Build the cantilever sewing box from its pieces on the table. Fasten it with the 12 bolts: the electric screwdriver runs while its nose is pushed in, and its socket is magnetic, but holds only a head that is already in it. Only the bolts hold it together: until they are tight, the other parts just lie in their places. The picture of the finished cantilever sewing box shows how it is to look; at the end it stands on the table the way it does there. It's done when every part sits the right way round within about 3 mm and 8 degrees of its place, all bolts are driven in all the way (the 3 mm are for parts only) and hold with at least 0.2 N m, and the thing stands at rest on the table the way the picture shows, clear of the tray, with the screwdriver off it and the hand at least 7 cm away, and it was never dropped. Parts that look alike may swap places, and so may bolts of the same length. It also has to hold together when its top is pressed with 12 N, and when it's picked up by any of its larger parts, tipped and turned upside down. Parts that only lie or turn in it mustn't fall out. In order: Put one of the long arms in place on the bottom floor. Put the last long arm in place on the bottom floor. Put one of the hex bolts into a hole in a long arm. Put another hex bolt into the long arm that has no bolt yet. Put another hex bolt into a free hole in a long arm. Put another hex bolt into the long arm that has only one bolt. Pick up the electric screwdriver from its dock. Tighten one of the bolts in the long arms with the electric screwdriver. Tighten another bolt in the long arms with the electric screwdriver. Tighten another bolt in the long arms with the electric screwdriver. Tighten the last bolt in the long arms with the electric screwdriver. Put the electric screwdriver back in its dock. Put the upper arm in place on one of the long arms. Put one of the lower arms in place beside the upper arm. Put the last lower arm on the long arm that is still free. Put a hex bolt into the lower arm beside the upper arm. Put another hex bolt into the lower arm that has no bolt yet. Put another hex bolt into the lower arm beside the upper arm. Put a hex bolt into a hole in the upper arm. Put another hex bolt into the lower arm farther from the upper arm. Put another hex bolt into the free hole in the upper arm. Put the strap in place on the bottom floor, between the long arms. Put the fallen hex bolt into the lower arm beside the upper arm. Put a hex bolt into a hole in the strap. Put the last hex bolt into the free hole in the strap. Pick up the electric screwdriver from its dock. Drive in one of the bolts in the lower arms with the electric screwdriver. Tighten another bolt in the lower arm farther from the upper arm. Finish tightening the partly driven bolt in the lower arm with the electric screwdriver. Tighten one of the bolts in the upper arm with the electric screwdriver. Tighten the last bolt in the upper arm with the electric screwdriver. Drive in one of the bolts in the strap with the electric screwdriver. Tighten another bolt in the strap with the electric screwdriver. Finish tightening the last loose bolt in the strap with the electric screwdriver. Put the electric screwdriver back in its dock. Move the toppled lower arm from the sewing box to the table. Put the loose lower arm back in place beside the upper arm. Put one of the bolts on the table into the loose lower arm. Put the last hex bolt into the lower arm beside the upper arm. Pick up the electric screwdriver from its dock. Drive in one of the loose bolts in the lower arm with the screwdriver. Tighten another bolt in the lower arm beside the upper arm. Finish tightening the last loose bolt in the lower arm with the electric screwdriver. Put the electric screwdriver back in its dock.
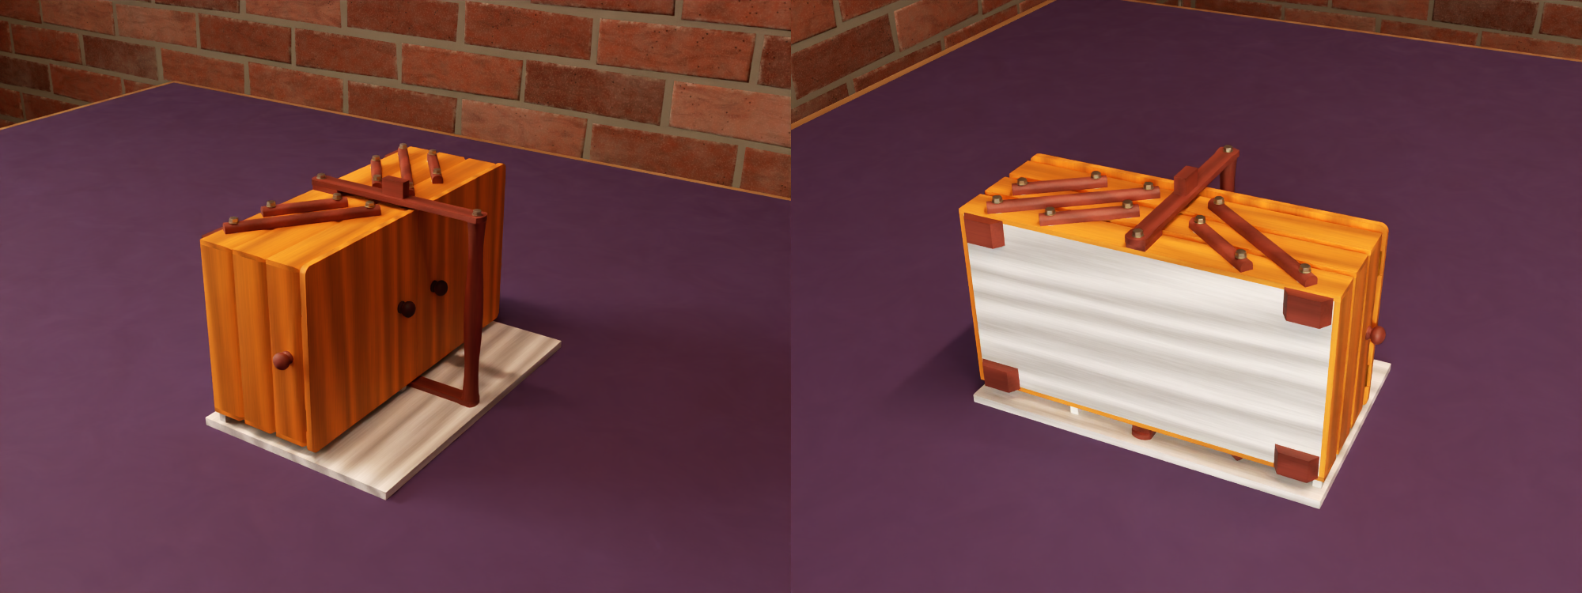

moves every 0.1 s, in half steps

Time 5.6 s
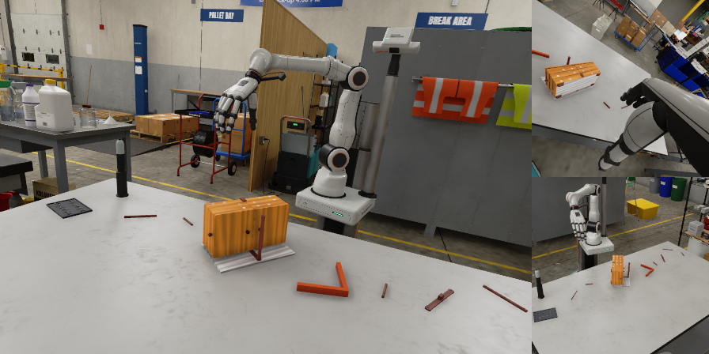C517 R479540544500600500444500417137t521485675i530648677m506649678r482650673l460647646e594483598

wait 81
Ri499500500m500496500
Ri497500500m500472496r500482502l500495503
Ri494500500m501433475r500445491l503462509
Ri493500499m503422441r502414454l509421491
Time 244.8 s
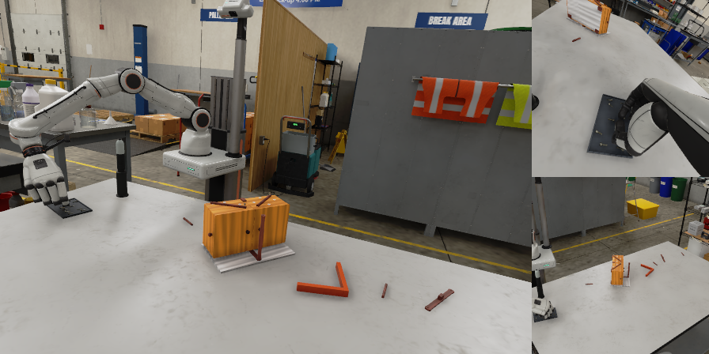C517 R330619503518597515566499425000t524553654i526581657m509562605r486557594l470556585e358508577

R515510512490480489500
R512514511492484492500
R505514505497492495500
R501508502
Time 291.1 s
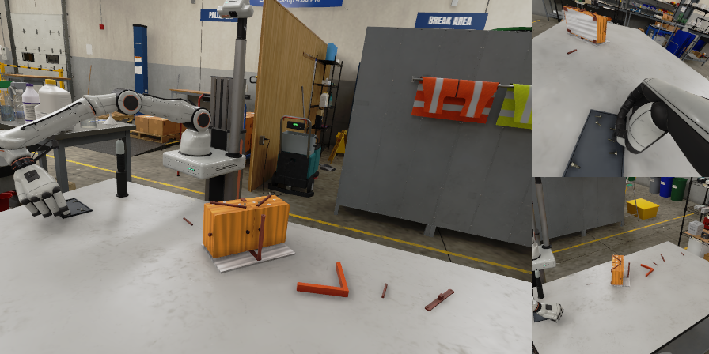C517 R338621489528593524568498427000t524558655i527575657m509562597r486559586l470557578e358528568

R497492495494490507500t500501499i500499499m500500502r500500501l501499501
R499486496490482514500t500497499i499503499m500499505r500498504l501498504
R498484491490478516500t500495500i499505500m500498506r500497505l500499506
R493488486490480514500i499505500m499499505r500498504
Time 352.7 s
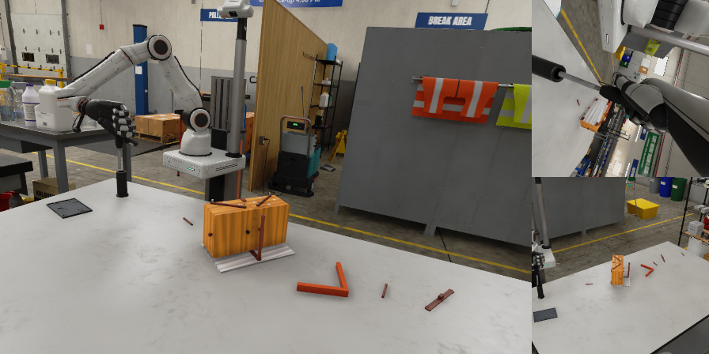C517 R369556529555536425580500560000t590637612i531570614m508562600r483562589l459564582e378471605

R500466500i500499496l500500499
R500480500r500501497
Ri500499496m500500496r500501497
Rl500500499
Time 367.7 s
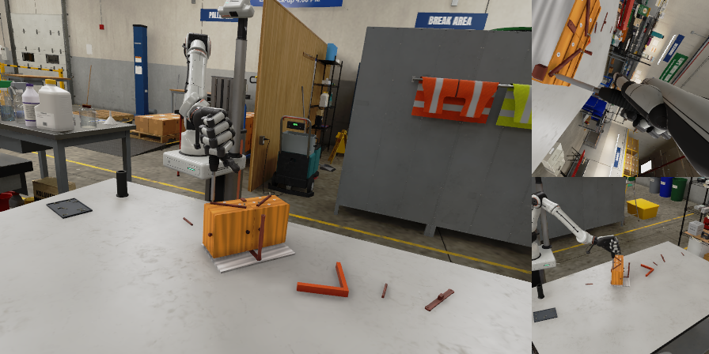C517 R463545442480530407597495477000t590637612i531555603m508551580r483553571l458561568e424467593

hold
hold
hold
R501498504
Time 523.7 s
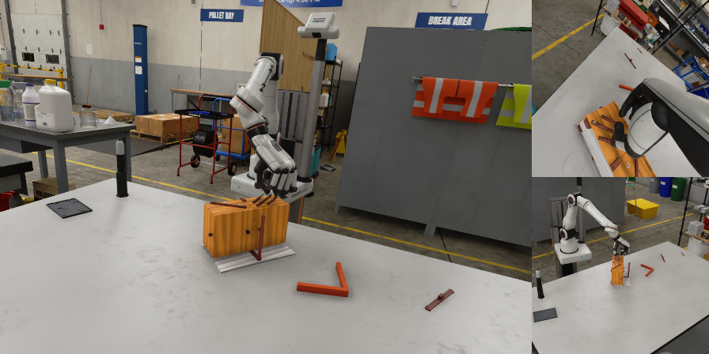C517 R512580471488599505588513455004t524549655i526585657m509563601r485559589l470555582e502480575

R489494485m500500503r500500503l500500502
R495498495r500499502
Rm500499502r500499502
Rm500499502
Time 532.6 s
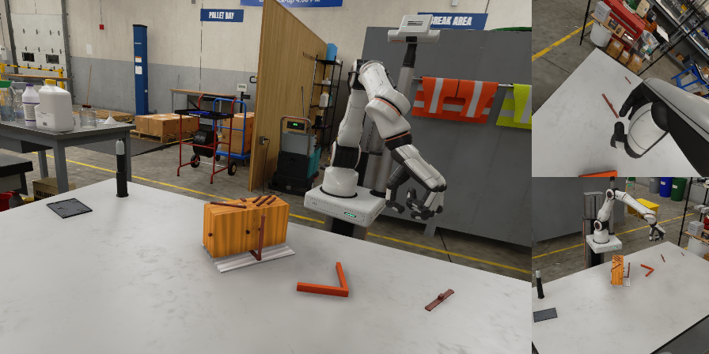C517 R601572435488599504588512455004t524548654i525586657m509562605r486557594l470555584e588481543

R546516464499506498500
R555524456499506498500
R563528456499506498500
R570534454499506498500
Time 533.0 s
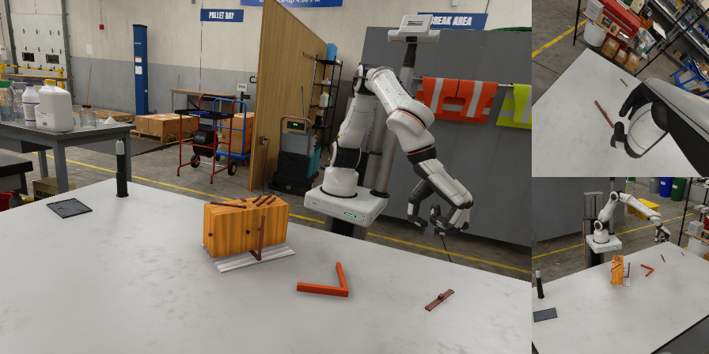C517 R615578425490599506586511451004t524548654i525586657m509562605r486557594l470555584e591485534

R574536453497506497500
R575538451497506495500
R573538451499508496500
R569538450499510498500
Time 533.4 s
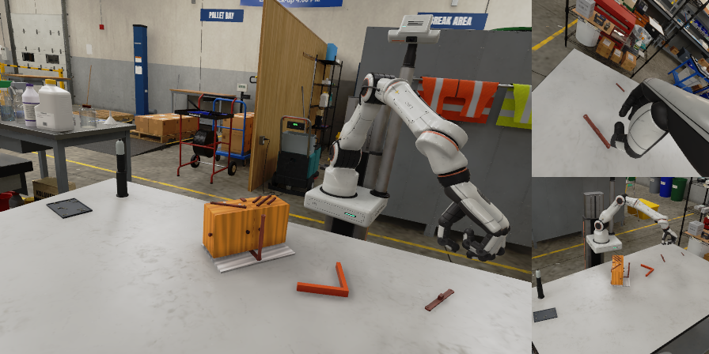C517 R629586415492599507584510447005t524548654i525586657m509562605r486557594l470555584e596492523

R569538450497510497500
R571538450497510497500
R571540448495510497500
R571540448495510497500
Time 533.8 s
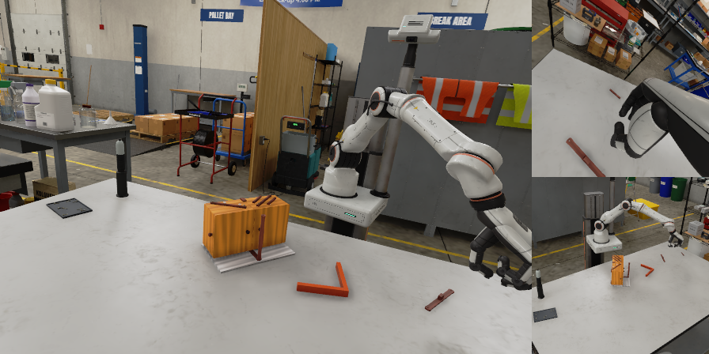C517 R647597401494600508580509440005t524548654i525586657m509562605r486557594l470555584e603502513

R571538450493512496500
R572538453493512496500
R571538456491510496500
R566538461491510496500
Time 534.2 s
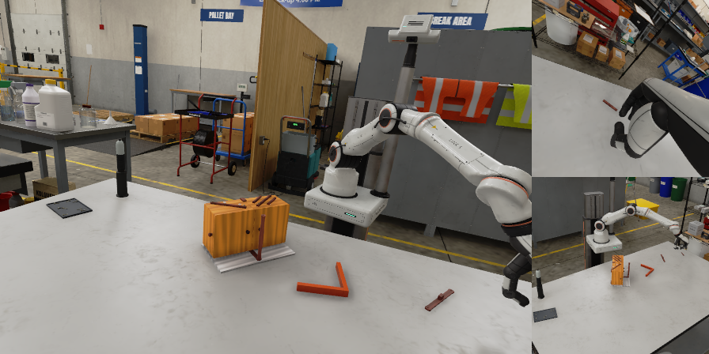C517 R663606391497600505575506434005t524548654i525586657m509562605r486557594l470555584e610514504

R556534469491508496500
R544532474491506496500
R532530479493506496500
R522526487495504497500
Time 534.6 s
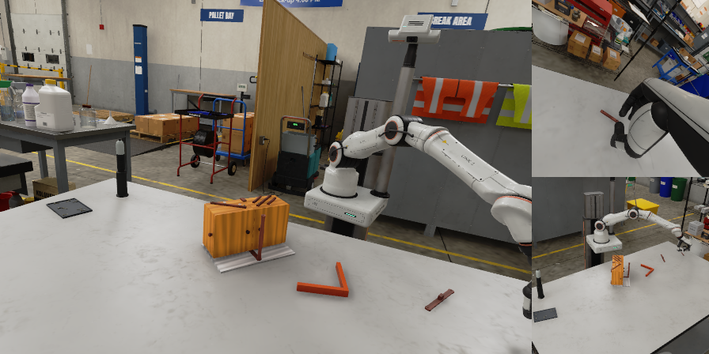C517 R672614385499600502571502430005t524548654i525586657m509562605r486557594l470555584e615523501

R512516495494502498500
R504504499
hold
hold
hold
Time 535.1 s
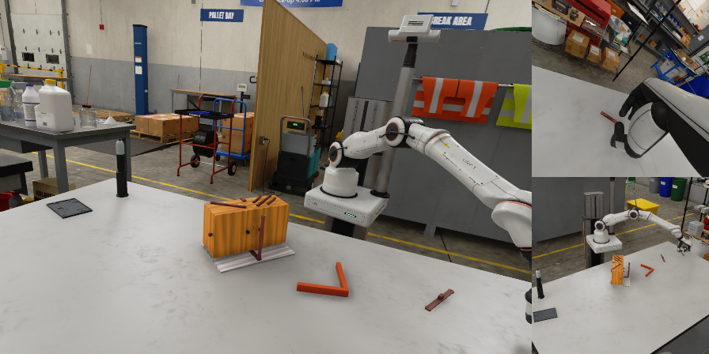C517 R673615385500600500571500430005t524548654i525586657m509562605r486557594l470555584e616524500

hold
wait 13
R498498499
R492498490500502500500
R487498478
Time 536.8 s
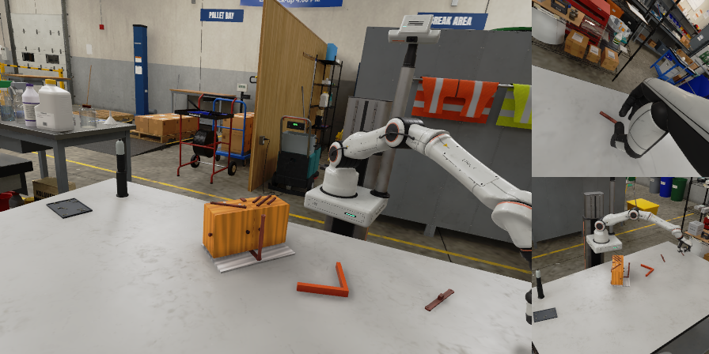C517 R673615383500600500571500429005t524548654i525586657m509562605r486557594l470555584e616526500

R484500473500502500500
R486500476
R489498487
R497496497
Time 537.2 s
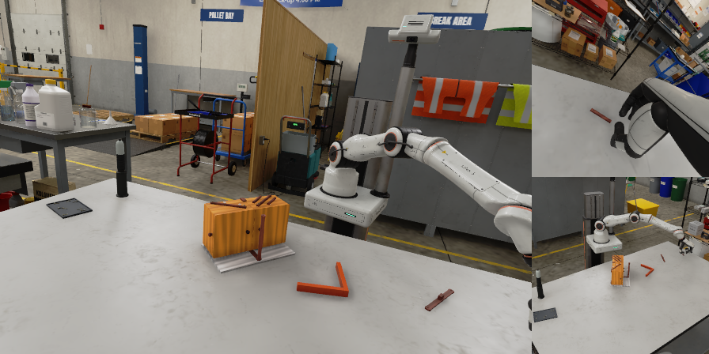C517 R670616378500600500570501429005t524548654i525586657m509562605r486557594l470555584e615532496

hold
hold
hold
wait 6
R502498507t500501501i500499500
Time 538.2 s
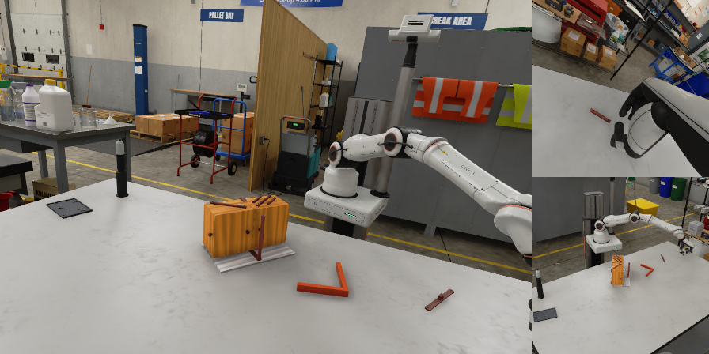C517 R670616378500600500570500429005t524548654i525586657m509562605r486557594l470555584e615532497

R512498516
R525502525t500501500
R529506530
R529514532500500500500
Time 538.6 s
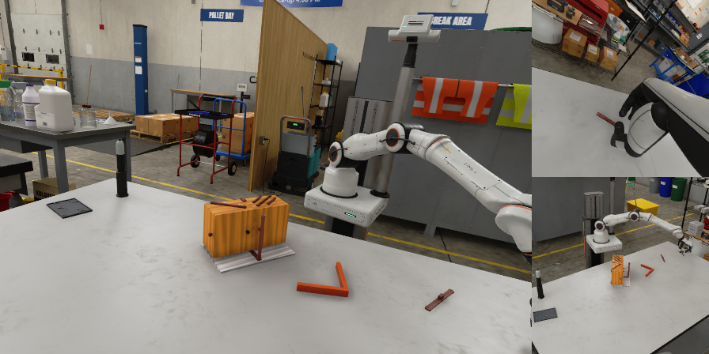C517 R673616381500600500570500429003t524549655i525585657m509562605r486557594l470555584e617528499

R523518524
R512520518
R508516510
R503512505
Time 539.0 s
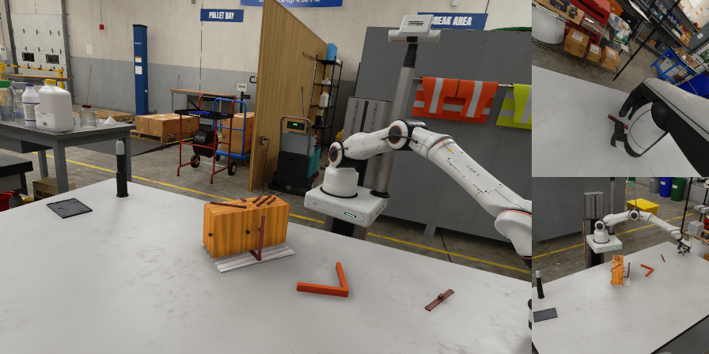C517 R678621386500600500570500428003t524549655i525585657m509562605r486557594l470555584e619527500

R501510504
R499506504
hold
hold
Ri500499500
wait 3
R499496502
Rt500504500i501495500
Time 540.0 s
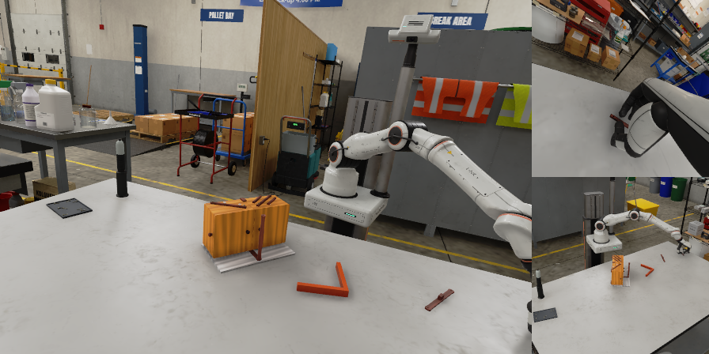C517 R678623386500600500570500428003t524549654i525585657m509562605r486557594l470555584e619527500

hold
Rt500504500i501495500
Rt500503500i500495500
Rt500503500i500495500
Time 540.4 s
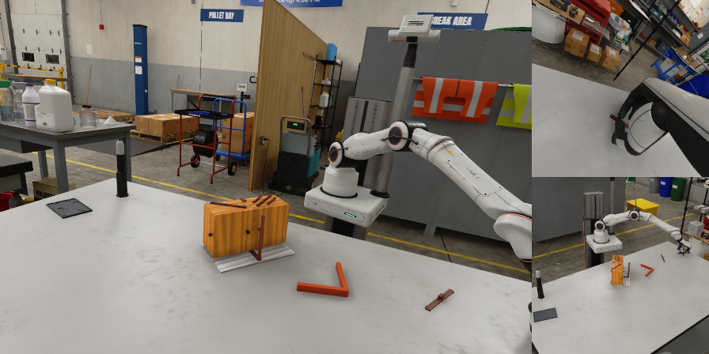C517 R678623386500600500570500428000t524554655i526579657m509562605r486557594l470555584e619527500

Rt500503500i500495500
Rt500499499i500499499
Rt500501499i500498498m500500498r500500497l500500498
Rm500500496r500500496l500501497
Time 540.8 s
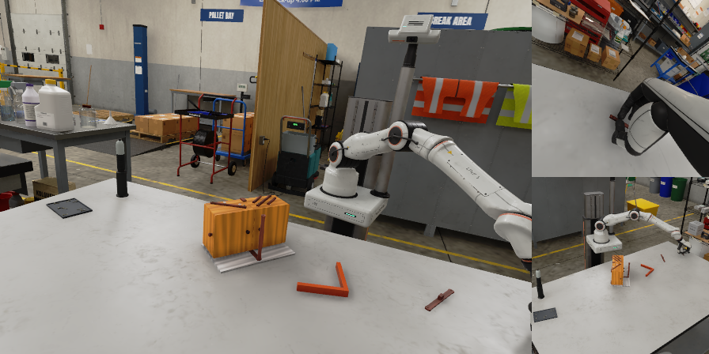C517 R678623386500600500570500428000t524554654i526577657m509562605r486557594l470555584e619527500

Rt500503499i500497499m500500496r500500496l501501497
Rm500500496r500501497l501501497
Rm500500497r500501497
hold
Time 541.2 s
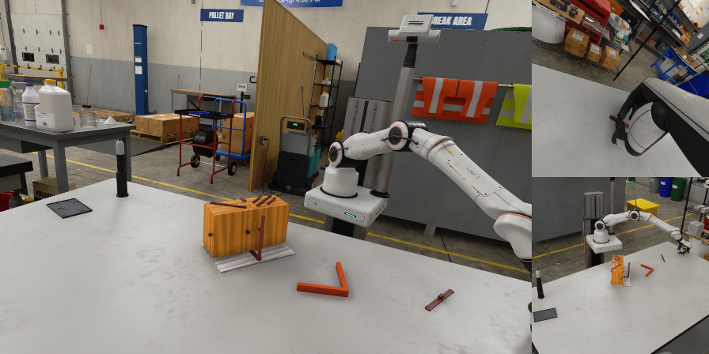C517 R678623386500600500570500428000t524554655i526577657m509562600r486557589l470556580e619527500

Rl500500499
Rm500500499
hold
hold
